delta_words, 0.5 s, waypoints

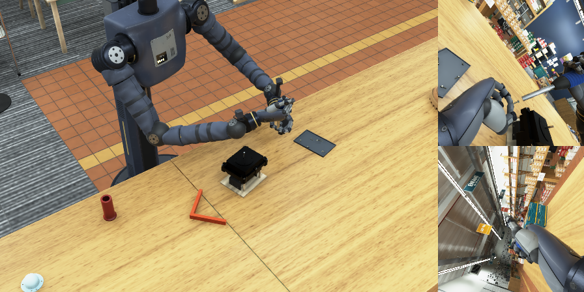R 234 1070 1465, 48 -50 72, 85 7 -52, 0, tips 65 95 79, 22 42 78, 5 39 76, -11 37 74, -29 45 76. L 215 1289 1506, -48 10 -87, -87 -21 45, 0, tips 18 -41 105, 19 -54 107, 7 -45 63, -10 -43 56, -22 -42 51. Base. Camera 1415, 0 67 74, 100 1 0

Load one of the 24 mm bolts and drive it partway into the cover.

R up 1 tipaway 0t499500500i500500494m500502494r500500494l500500498 L right 1 up 6 near 2 cw 2 tipleft 1 open 1t500496498i500504498m500500500r500500500l501501501 B500500500
